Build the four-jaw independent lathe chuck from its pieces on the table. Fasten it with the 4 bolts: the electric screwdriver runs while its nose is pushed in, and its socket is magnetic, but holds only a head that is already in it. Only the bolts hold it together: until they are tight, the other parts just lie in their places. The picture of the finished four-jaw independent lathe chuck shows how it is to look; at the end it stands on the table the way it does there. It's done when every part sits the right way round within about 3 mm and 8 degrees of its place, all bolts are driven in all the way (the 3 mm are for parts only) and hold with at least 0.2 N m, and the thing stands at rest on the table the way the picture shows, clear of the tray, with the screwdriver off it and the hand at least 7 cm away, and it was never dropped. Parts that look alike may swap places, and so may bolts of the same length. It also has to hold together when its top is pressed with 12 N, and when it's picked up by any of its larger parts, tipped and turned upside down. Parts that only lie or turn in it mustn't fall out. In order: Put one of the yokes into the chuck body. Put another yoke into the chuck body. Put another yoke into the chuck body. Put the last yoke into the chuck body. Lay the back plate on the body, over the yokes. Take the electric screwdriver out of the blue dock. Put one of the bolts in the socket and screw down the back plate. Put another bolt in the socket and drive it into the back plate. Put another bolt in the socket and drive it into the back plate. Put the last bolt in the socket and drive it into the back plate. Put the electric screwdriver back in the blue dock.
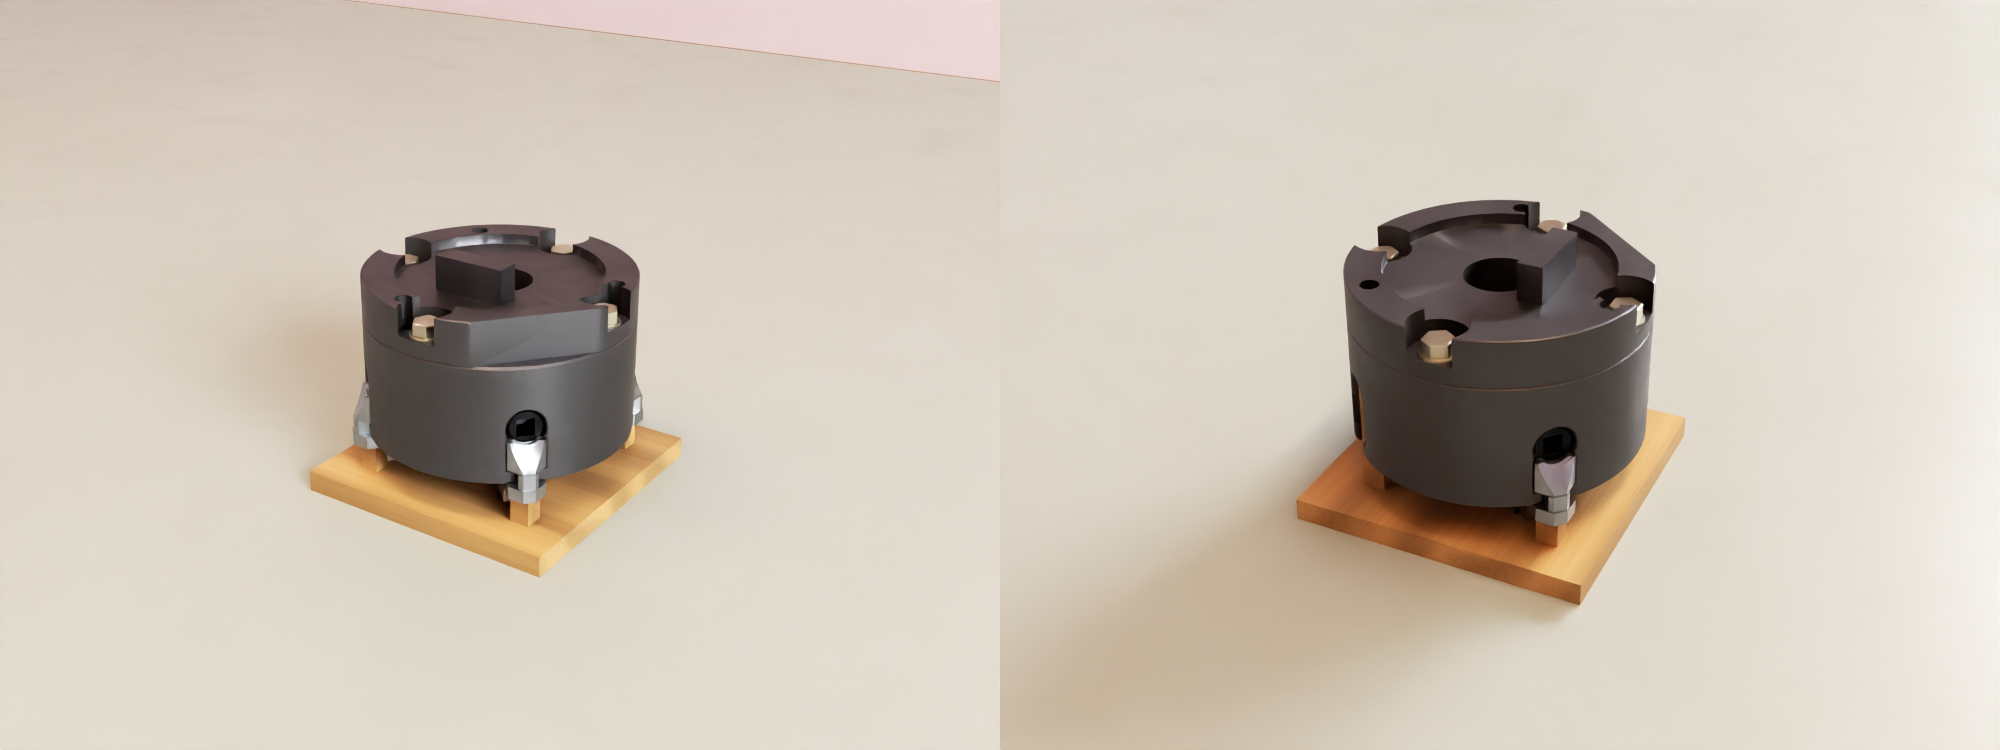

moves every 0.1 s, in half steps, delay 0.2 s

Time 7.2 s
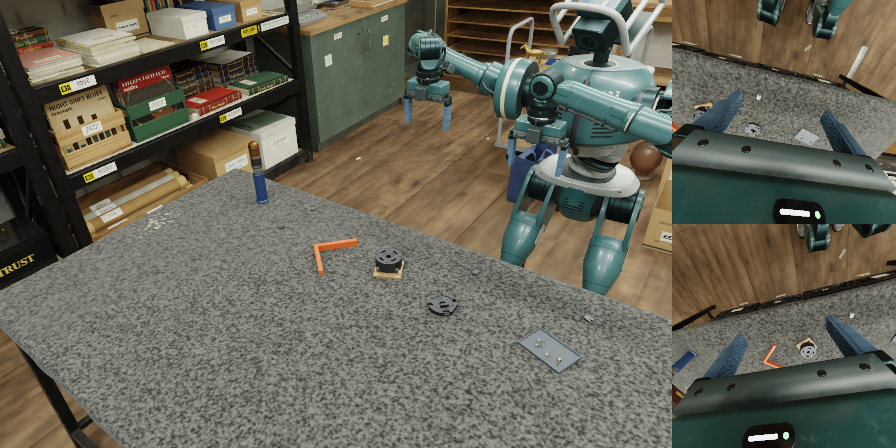C533 R558650602501600502579501438110e562610674 L615654545498600499576501435110e673619498

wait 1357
B501498500
B503494500
B505489500
B507484500
B509481500
B511478500
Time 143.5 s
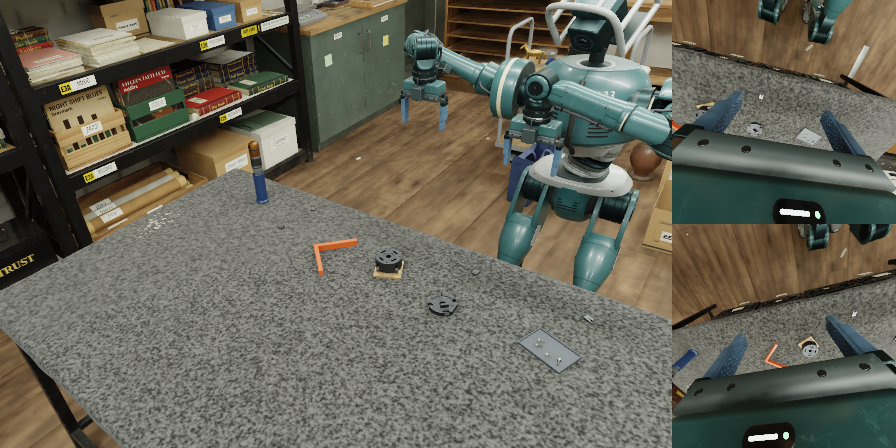C533 R554650603501600502579501438110e560610675 L611654545498600499576501435110e671619499

B512474499
B513471499
B515469500
B516467500
B516465500
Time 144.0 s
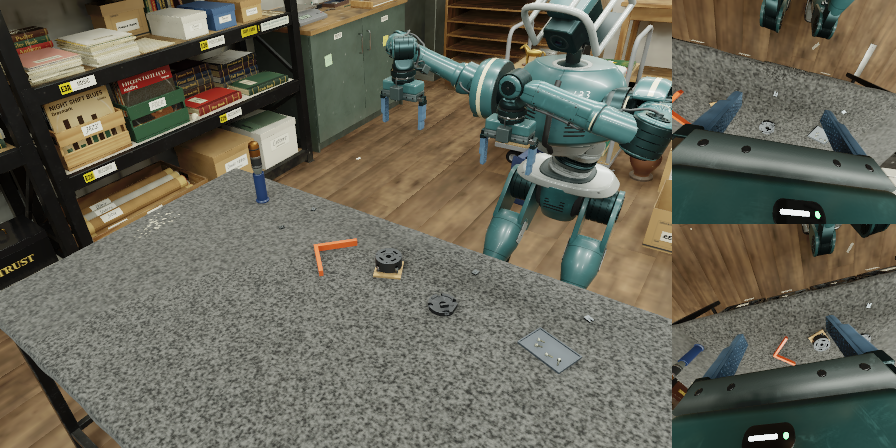C533 R539650607501600502579501438110e546610678 L596654549498600499576501435110e656619502

B517463500
B518463500
B518463499
B517464499
B516464500
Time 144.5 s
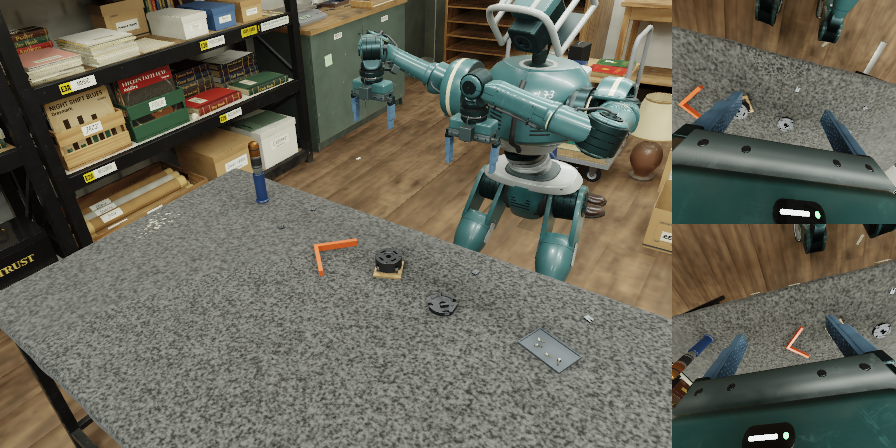C533 R520650611501600502579501438110e524610683 L577654554498600499576501435110e635619507

B516465500
B516467500
B515470500
B513472499
B512475499
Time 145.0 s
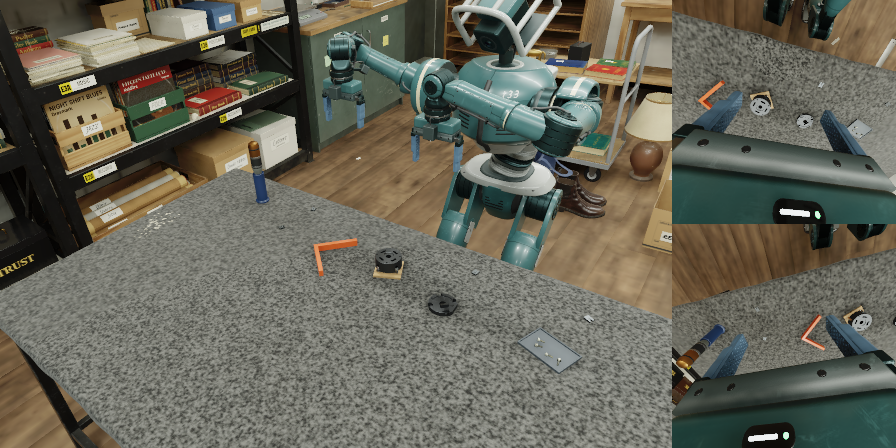C533 R497650617501600502579501438110e503610688 L553654559498600499576501435110e614619512

B510478500
B508482500
B507486500
B505489500
B503493500
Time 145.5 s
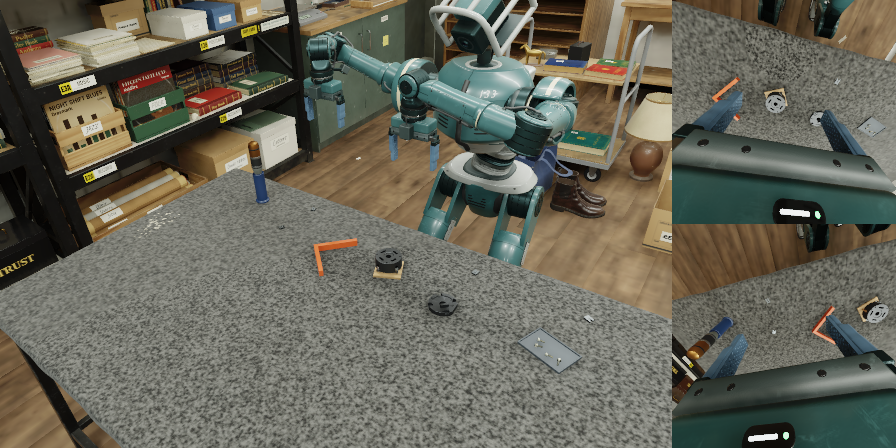C533 R484650620501600502578501438110e489610692 L541654562498600499576501435110e599619516

hold
hold
hold
hold
hold
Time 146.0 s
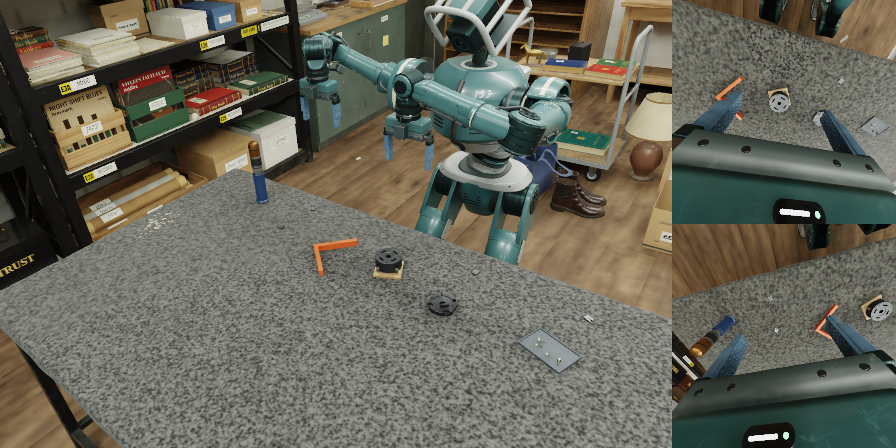C533 R481650621501600502578501438110e486610693 L538654563498600499576501435110e596619516

hold
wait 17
R500498500500502500490
R500490500500506500500
R498482502500514500481
R496482504500534500500
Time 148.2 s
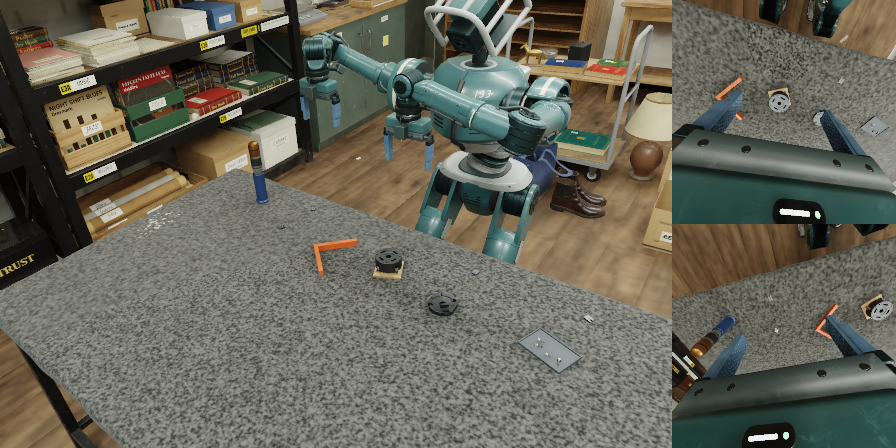C533 R481650621501600502578501437104e486609692 L537654563498600499576501435110e596619516

R495486506500554500490
R493496505500562500500
R491504505500564500490
R489510507500564500500
R491516507500564500489
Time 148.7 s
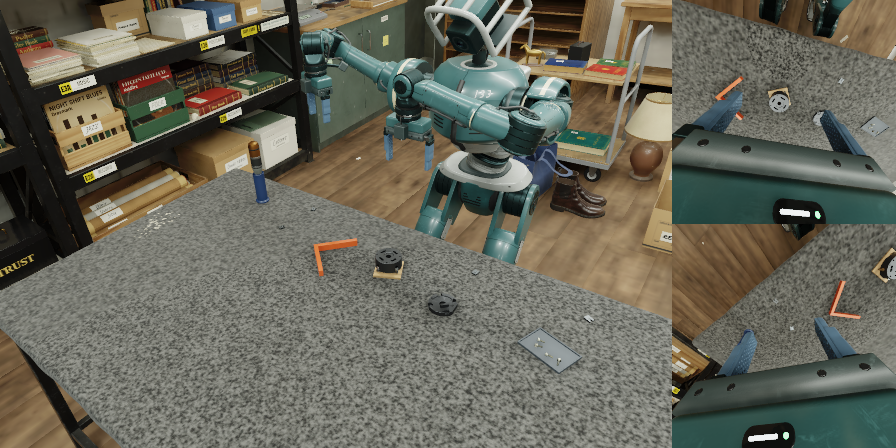C533 R480646621501600501544501410077e487607693 L537654563498600499576501435110e596619516

R491522505500564500500
R491526505500564500489
R489530507500564500500
R489534509500566500490
R489538509500564500500
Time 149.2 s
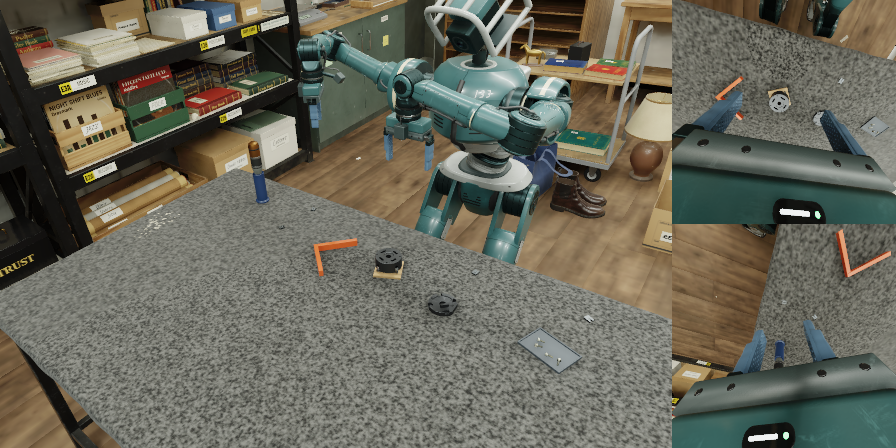C533 R477652622502600500483500401052e488609695 L537654563498600499576501435110e596619516

R491542507500564500490e493540507
R491546507500564500500
R489548507500564500496e499528510
R489552507500564500500e509492511
R491558507500564500500
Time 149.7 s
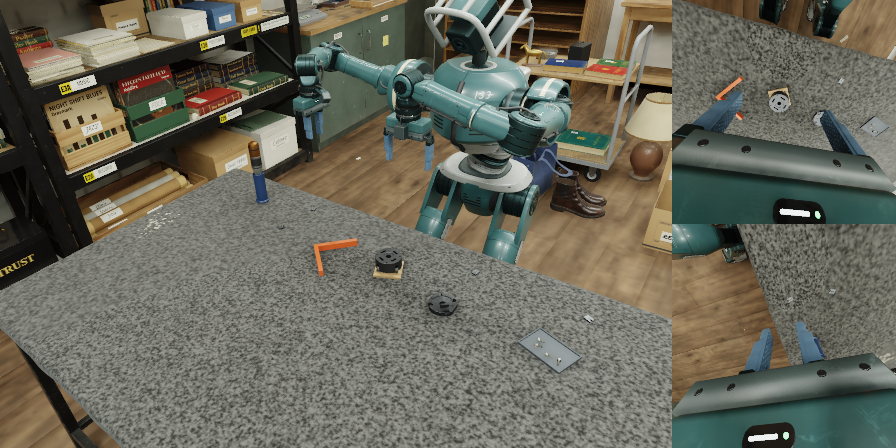C533 R474662623502600499434501425033e486619697 L537654563498600499576501435110e596619516

R489564507500562502500
R489570505500564500500
R491574507500564500500
R493580507500562500500
R493590507500560500500
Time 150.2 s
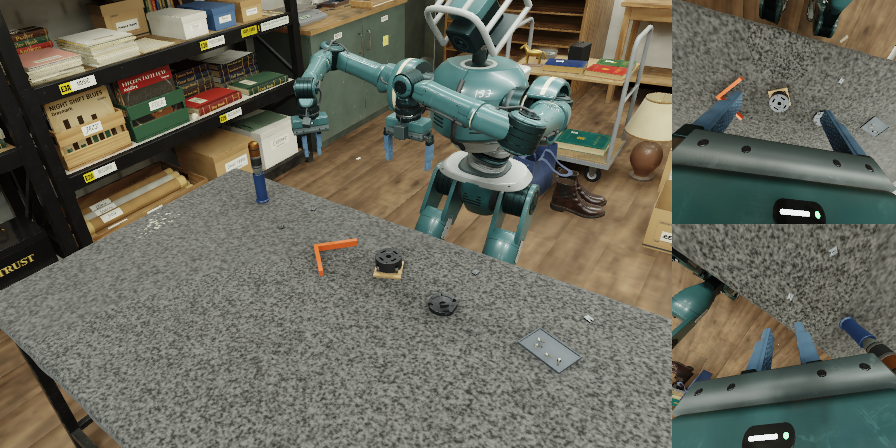C533 R469681625501600498401501484030e488618699 L537654563498600499576501435110e596619516

R493598505500554500500
R493598505500546502500
R495594506500536502500
R496588504500520500500
R498576500500506500500
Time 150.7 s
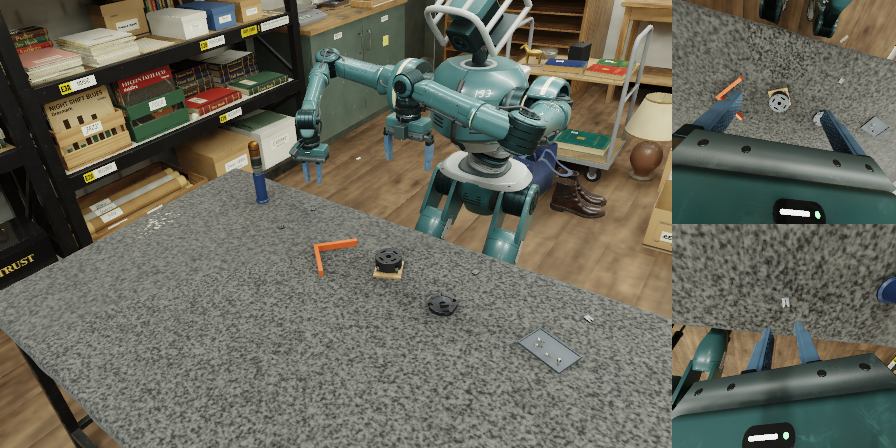C533 R467705627500600498405500531030e485624698 L537654563498600499576501435110e596619516

R498558500
R500538500
R500518498
hold
hold
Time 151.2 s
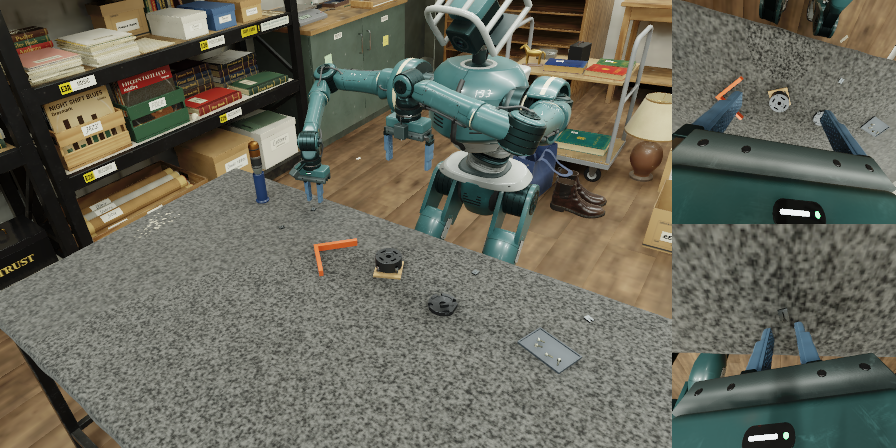C533 R466723627500600498408500539030e483637696 L537654563498600499576501435110e596619516

hold
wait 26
R500500500500500500493
R500504500
R500508502500500500495
R500514502
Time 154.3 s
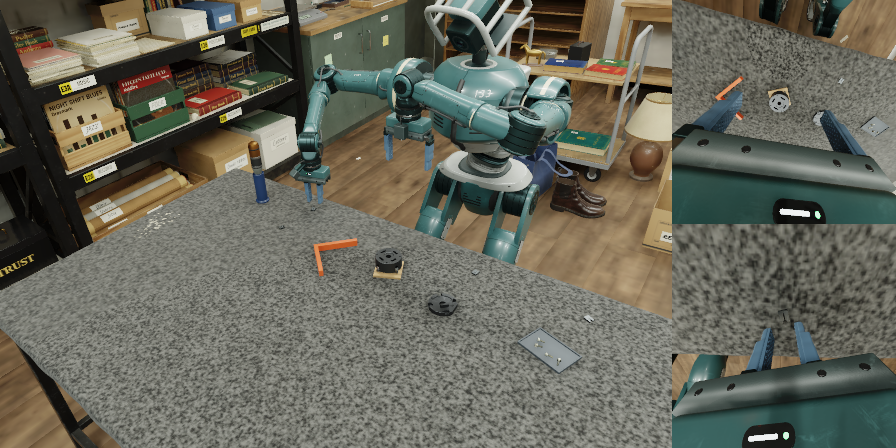C533 R466724627499600498408500539026e483638696 L537654563498600499576501435110e596619516

R498518500
R498518498
R498516500
R498514502
R498512500
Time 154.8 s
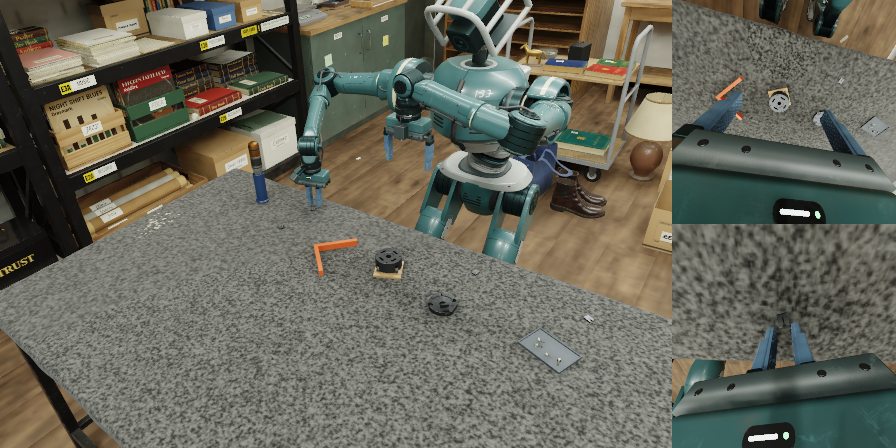C533 R466728627500600498408500539021e483641696 L537654563498600499576501435110e596619516

R498508500
hold
hold
R502500500500500500479
hold
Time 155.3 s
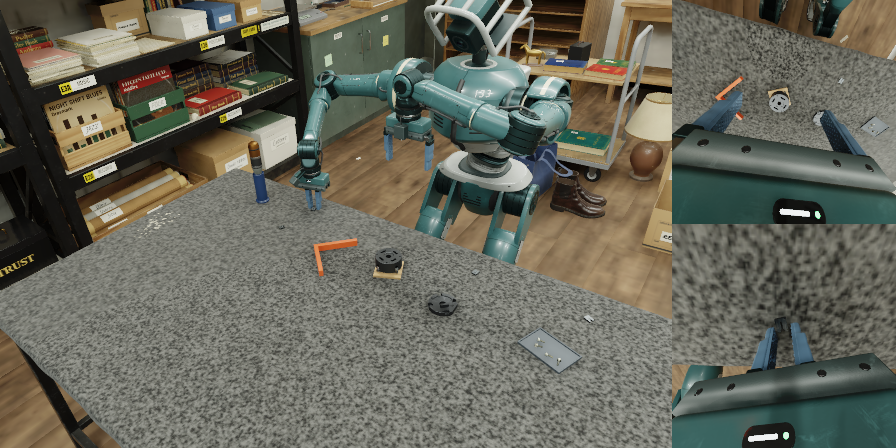C533 R465730627500600498408500539021e483643696 L537654563498600499576501435110e596619516

R500500500
hold
hold
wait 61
R500492500
R502480500
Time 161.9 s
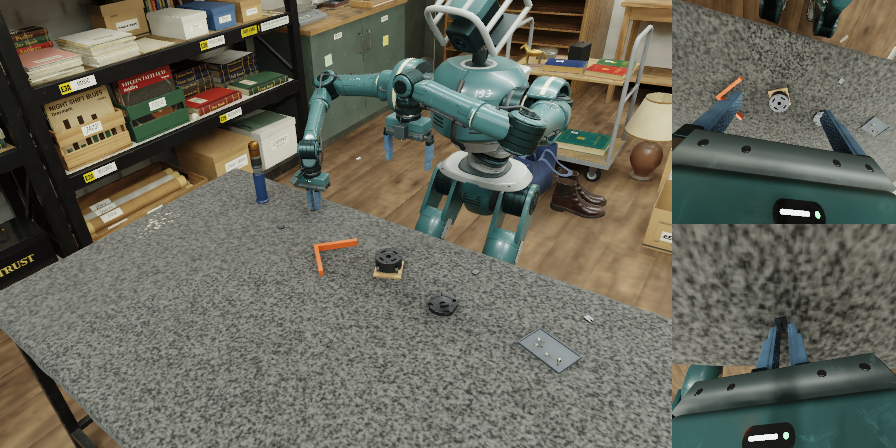C533 R466730627500600498408500539013e483643696 L537654563498600499576501435110e596619516

R502458496498498500500
R505438490496494498500
R515428475493484491500
R527426459489470487500
R536430442484462484500
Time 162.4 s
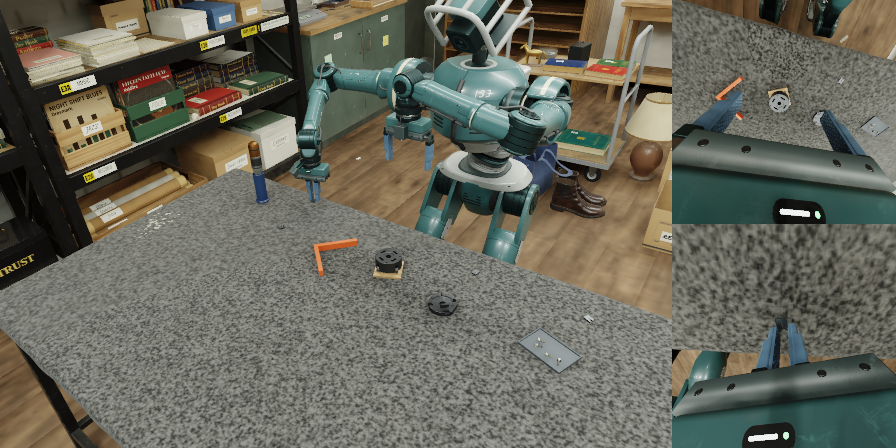C533 R467719625501600496407502536013e483636696 L537654563498600499576501435110e596619516

R546436430480460484500
R550446425480460484500
R555452419477458486500
R557456418473458487500
R557460418473460489500 L500500500500500500485
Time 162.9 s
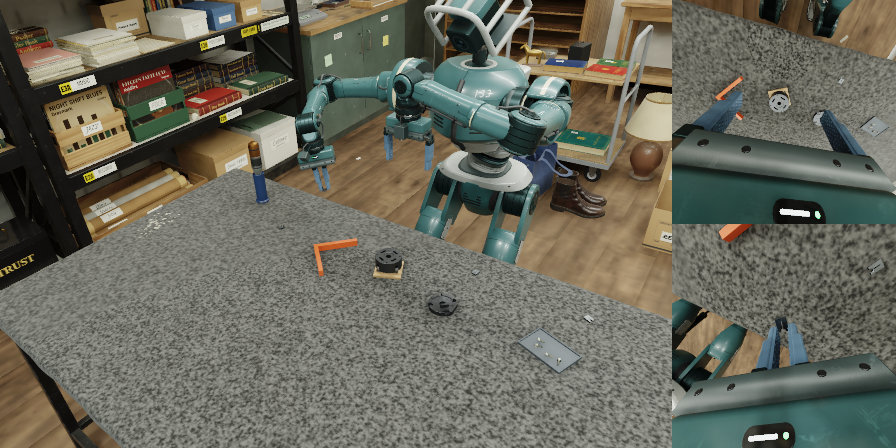C533 R480701607519597483402519498013e482645693 L537654563498600499576501435110e596619516

R557468416471460489500 L498492498502500502500
R560472412469460491500 L496482496505500507472e515488496
R560478412469462493500 L487484487516500520500
R560482412467464492500 L475494473530500537476
R562490412464464494500 L465520466539500548500
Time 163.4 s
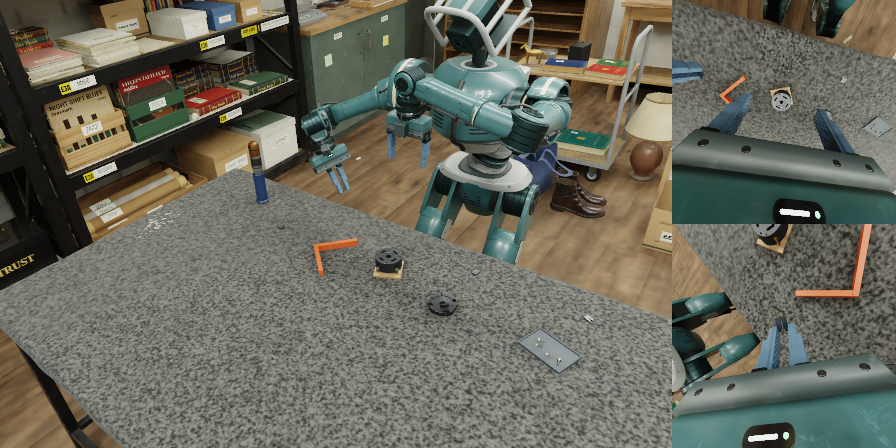C533 R495692585536588470412522459013e479665675 L537652562496600501576503435090e597618516

R562496412462466496500 L459550466541500551479
R557502418464470496500 L457572471537500546500
R550512429468474497500 L458584477534500542478
R535518451478484498500 L463586488525500531500
R523520472 L468584499516498520478e523568510
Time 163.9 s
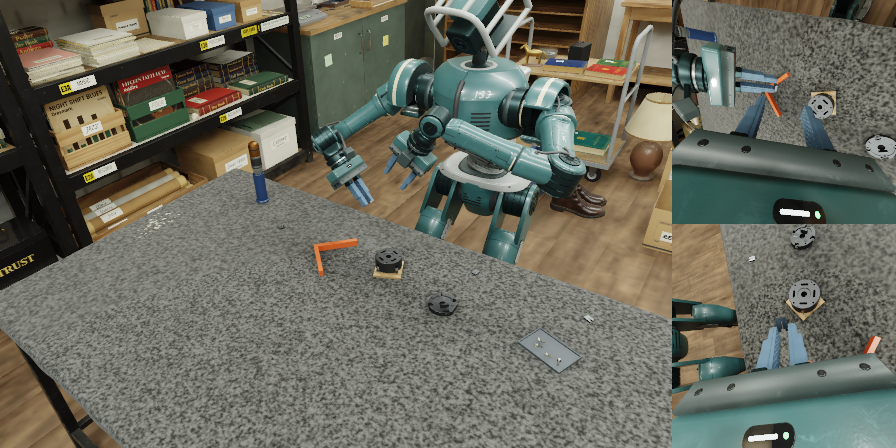C533 R513689561553574458433507427013e482677655 L529660553457584532564554445051e617640506

R511514487 L477566504507498511500
L487546505502500504500
R500500500500500500500 L495522506
hold
L500502500
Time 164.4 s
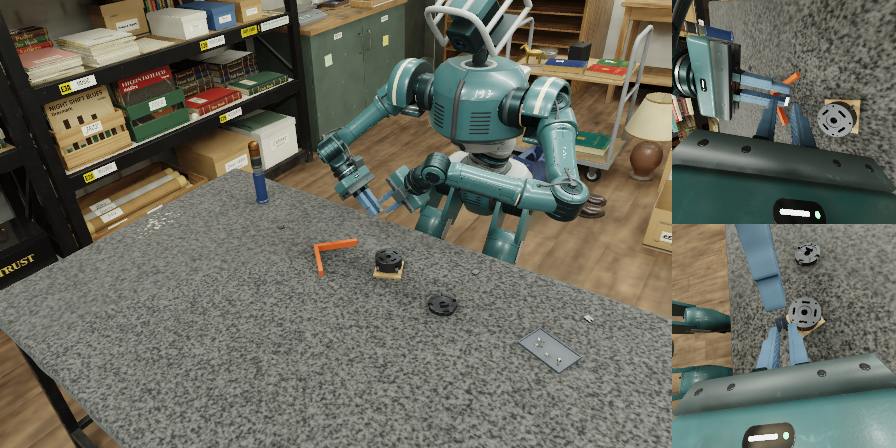C533 R519692554557569456438500422013e485682650 L522680552443570543553571453020e623658508

hold
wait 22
L500500502500500500495
L498504504
L495508506502500500496
L491514507502502498500
